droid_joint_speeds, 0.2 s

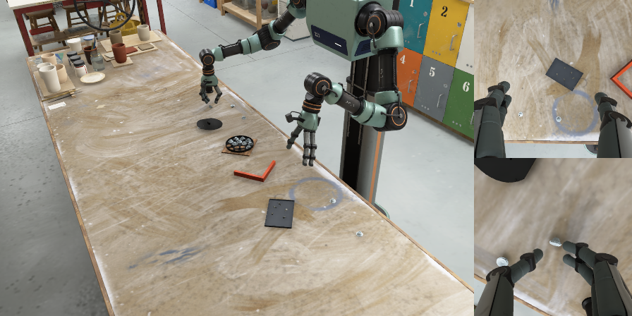R joints 9 42 69 42 -83 33, 433 -546 42, 0 0 -100, 68 -74 -1, 30, tips 0 -24 146, 12 23 147, -12 23 147. L joints 12 30 120 25 -108 92, 503 358 257, 36 10 -93, -14 -98 -16, 126, tips 0 75 145, 12 -74 147, -12 -74 147. Torso joints 781. Base. Camera 1210 1394 1108, -35 -75 -57, -89 46 -6

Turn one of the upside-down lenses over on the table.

[0.13, -0.12, -0.14, -0.13, 0.05, 0.15, 0.76, 0.000, 0.000, 0.000, 0.000, 0.000, 0.000, 0.000, 0.000, 0.000, 0.00, 0.00, 0.00, 0.00, 0.00, 0.00, 0.00, 0.000, 0.000, 0.000, 0.000, 0.000, 0.000, 0.000, 0.000, 0.000, 0.000, 0.000, 0.000, 0.00]
